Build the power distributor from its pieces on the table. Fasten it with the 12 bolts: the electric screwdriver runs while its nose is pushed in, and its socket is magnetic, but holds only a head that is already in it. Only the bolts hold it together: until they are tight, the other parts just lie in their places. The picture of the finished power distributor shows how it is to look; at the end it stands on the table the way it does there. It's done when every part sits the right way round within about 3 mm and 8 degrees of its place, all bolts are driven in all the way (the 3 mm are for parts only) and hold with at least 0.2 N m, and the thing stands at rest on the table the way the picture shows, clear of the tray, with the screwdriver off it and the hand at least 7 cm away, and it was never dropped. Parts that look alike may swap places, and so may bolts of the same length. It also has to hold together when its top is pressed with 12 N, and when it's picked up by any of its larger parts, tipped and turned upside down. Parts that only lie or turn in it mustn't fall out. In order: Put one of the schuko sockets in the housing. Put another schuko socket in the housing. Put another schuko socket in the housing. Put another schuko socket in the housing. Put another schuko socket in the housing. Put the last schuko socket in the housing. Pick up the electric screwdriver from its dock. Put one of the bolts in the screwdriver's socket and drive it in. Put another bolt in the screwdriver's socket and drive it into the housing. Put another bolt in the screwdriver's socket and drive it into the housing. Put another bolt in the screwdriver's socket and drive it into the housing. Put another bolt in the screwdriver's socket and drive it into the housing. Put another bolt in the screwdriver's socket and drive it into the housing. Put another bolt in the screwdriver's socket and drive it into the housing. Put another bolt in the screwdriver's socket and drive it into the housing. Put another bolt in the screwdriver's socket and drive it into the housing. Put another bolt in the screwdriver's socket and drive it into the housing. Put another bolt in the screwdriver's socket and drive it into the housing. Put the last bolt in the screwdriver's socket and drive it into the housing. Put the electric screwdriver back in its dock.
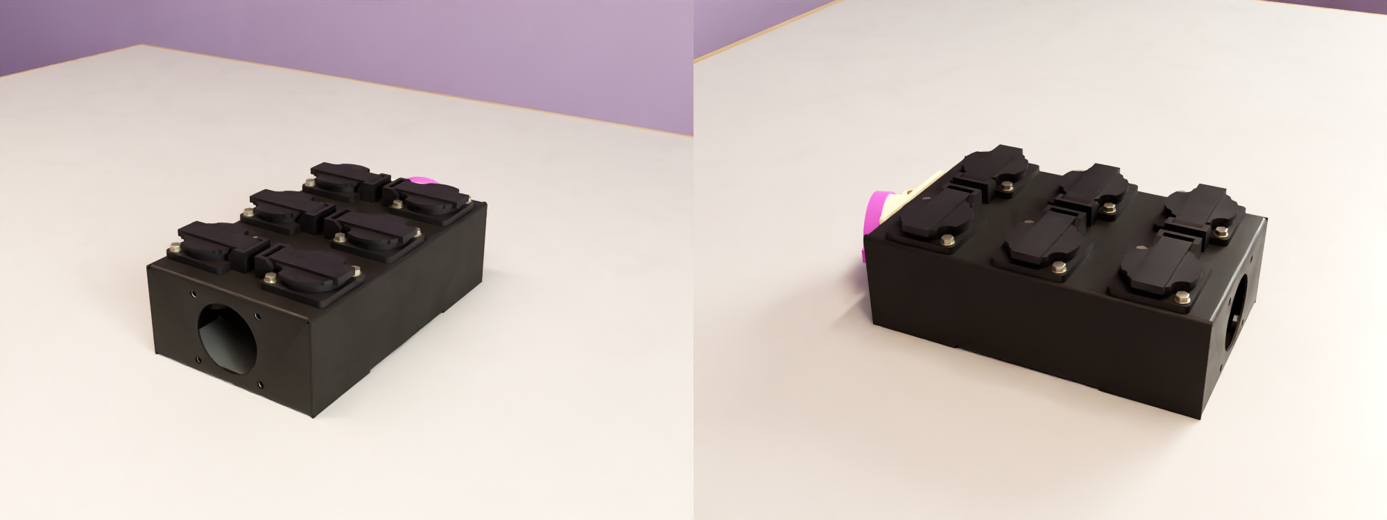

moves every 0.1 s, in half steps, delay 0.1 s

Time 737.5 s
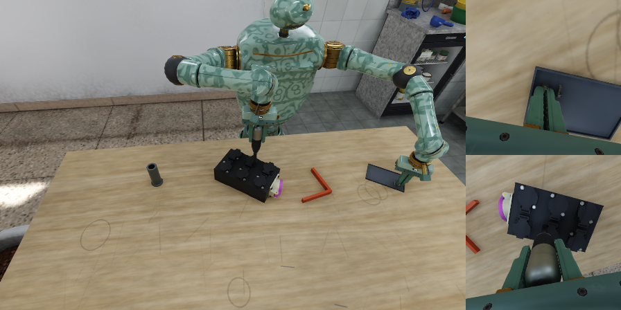C546 R524647406501600494400501506034e459594438 L678698397501600497413503548003e674613462

hold
hold
hold
hold
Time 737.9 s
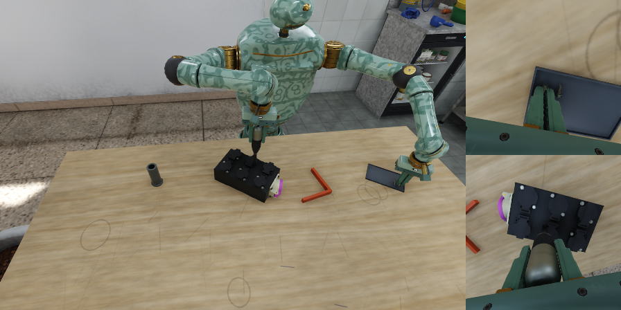C546 R524647406501600494400501506034e459595438 L678698397501600497413503548003e674613462

hold
hold
R500508500
R500510500
